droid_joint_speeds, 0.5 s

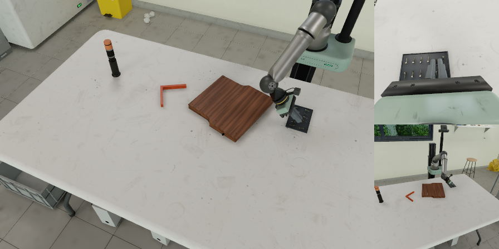R joints -2 53 -21 81 63 79 45, 637 50 798, -2 73 -69, 100 3 0, 6. Torso joints 401. Base. Camera 1635 2 1849, -56 -29 -77, -42 91 -3

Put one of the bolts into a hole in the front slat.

[0.03, 0.05, -0.31, -0.44, -0.46, 0.15, 0.04, 1.00, 0.002, 0.000, 0.000, 0.000]
